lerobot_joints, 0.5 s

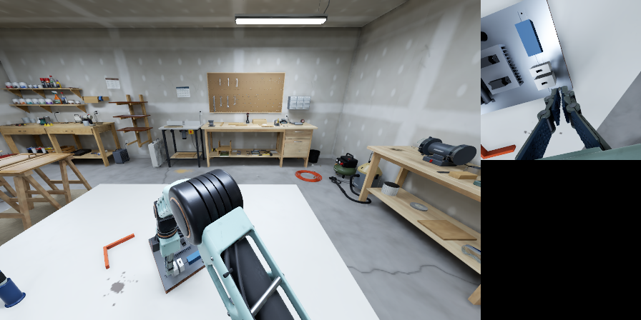R joints -45 43 -4 86 12 49 88, 437 413 91, -4 11 -99, -80 -60 -4, 5. Torso joints 304. Base. Camera 13 135 719, 93 0 -37, 0 -100 0
{"j1.pos": -44.9, "j2.pos": 42.8, "j3.pos": -3.7, "j4.pos": 85.6, "j5.pos": 11.5, "j6.pos": 49.4, "j7.pos": 88.1, "grip.pos": 4, "t1.pos": 304.3, "forward.pos": 0.0, "left.pos": 0.0, "turn_left.pos": 0.0}

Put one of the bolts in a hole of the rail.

{"j1.pos": -53.3, "j2.pos": 52.1, "j3.pos": -8.0, "j4.pos": 72.2, "j5.pos": 5.3, "j6.pos": 56.2, "j7.pos": 96.4, "grip.pos": 0, "t1.pos": 304.3, "forward.pos": 0.0, "left.pos": 0.0, "turn_left.pos": 0.0}
